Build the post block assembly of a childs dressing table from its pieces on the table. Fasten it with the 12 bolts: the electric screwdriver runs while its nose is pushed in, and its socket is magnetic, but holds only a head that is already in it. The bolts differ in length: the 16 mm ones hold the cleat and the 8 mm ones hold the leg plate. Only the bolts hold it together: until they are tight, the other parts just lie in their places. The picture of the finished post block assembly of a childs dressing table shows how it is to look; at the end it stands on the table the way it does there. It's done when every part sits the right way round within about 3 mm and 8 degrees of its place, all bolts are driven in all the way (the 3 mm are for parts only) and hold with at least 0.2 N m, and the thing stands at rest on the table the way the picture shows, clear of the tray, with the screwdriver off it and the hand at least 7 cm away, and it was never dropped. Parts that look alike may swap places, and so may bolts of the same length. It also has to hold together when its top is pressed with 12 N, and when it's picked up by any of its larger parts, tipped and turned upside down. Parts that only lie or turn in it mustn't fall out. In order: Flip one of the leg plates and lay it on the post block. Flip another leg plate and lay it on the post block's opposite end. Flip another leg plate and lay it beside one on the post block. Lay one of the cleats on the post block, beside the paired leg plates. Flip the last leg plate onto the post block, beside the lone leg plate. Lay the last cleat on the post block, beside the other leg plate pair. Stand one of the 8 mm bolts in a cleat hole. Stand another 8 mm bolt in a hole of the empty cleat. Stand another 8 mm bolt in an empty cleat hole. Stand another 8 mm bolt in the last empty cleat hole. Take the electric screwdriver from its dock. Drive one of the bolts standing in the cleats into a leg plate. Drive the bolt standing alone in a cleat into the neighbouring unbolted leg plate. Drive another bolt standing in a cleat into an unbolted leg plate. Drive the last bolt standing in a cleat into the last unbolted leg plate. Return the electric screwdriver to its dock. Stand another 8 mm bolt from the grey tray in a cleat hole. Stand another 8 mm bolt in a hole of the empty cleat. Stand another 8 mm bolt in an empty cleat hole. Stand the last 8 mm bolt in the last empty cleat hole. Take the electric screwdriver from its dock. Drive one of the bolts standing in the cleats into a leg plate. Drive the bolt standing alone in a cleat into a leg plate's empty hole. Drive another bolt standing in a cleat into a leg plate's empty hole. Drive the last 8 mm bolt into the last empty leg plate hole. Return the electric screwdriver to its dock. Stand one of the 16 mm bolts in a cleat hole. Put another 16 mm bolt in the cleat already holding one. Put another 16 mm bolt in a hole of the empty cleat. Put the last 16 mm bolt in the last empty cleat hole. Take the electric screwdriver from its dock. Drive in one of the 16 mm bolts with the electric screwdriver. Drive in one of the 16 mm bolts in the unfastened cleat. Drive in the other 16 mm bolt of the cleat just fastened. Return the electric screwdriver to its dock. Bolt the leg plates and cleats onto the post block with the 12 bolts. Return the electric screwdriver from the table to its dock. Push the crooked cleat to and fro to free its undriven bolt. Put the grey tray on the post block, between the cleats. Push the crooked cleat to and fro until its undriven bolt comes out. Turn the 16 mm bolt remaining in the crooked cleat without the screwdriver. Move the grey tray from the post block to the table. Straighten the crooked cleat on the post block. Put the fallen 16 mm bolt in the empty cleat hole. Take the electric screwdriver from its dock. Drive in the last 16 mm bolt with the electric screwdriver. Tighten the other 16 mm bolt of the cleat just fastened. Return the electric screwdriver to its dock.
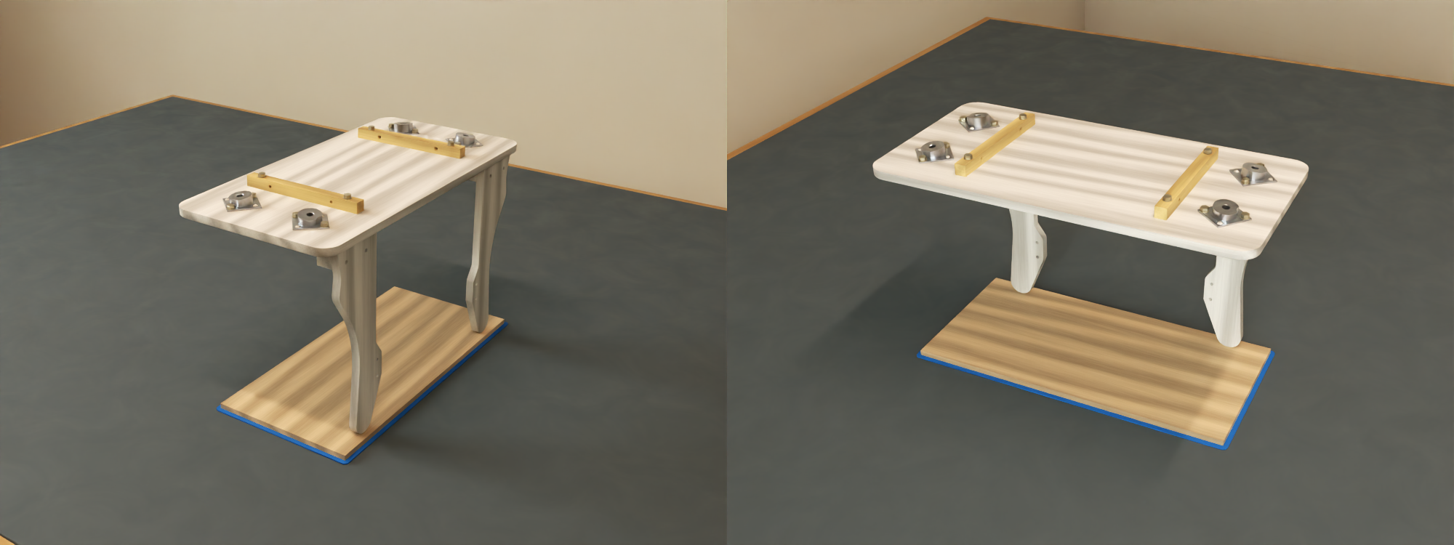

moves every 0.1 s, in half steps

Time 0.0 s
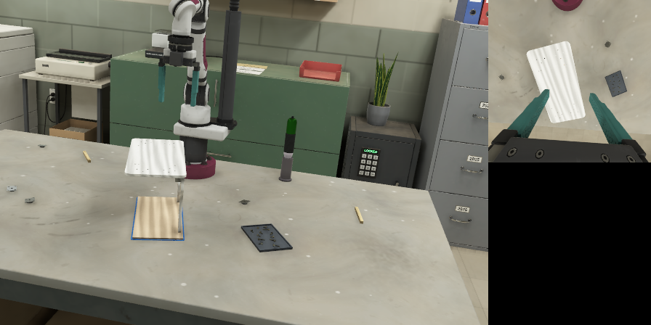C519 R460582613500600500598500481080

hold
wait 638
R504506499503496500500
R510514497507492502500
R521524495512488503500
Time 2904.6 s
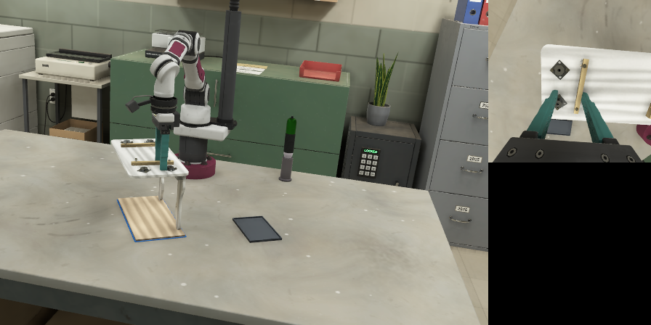C519 R455618581500600501463499593047

hold
hold
hold
hold
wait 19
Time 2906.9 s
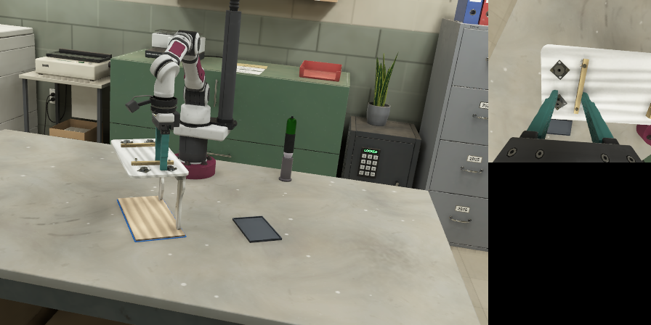C519 R455618581500600501463499593047

hold
hold
hold
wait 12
R498502501501498502514
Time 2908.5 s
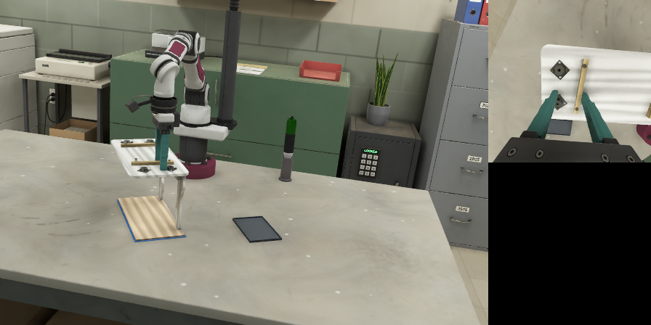C519 R455618581500600501463499593047

R498502501501498502509
hold
R500500500
hold
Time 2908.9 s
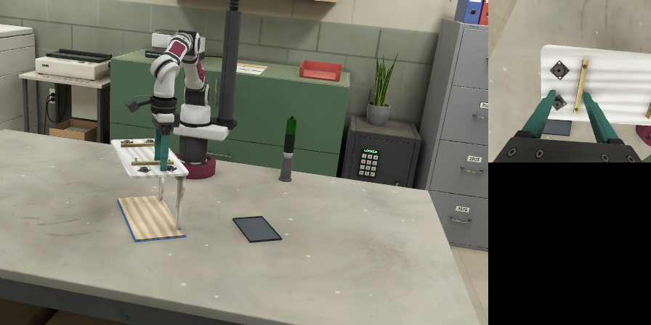C519 R454618581499600501463499593056

hold
hold
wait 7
R500492500
R498482501
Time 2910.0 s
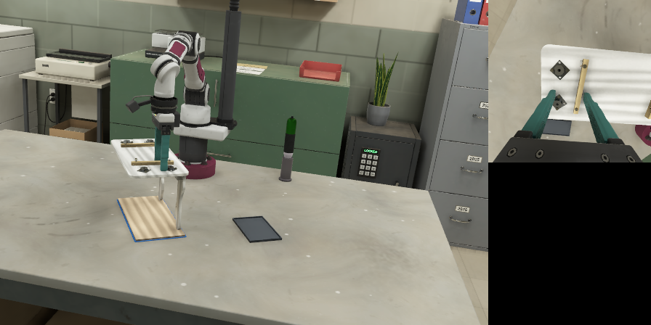C519 R455618581499600501463499593056

R498476501
R498476501
R482482493500496500500
R458492484500490500500
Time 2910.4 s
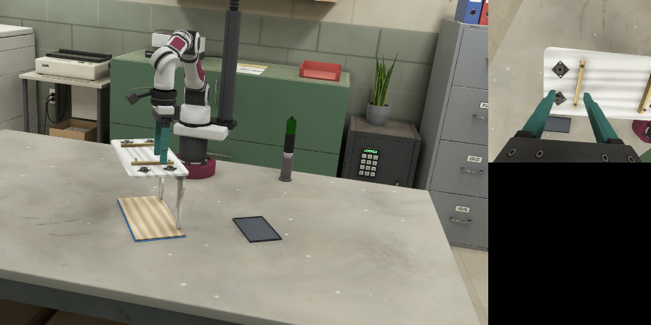C519 R453612581499600501462499592056

R442500478500486500500
R440500480500486500500
R459500485500490500500
hold
